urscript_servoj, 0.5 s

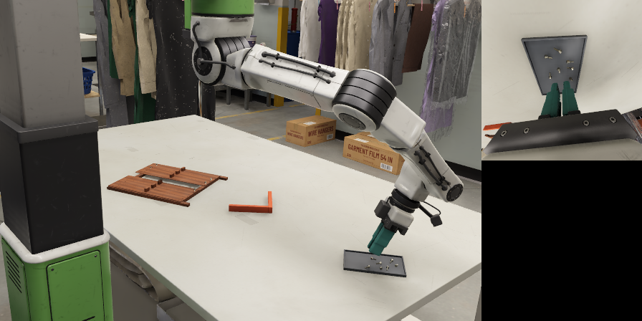R joints 86 88 -130 83 -72 69 31, 583 -299 49, -29 26 -92, -67 -74 0, 10. Torso joints 447. Base. Camera -409 -952 644, 61 72 -32, 77 -64 3
servoj([1.5060, 1.5363, -2.2659, 1.4543, -1.2559, 1.2086, 0.5456])
rq_move(228)
set_torso([0.447])
set_base([0.000, 0.000, 0.0000])

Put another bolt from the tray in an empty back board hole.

servoj([1.2897, 1.3265, -2.2612, 0.8830, -1.0759, 1.6605, 0.2456])
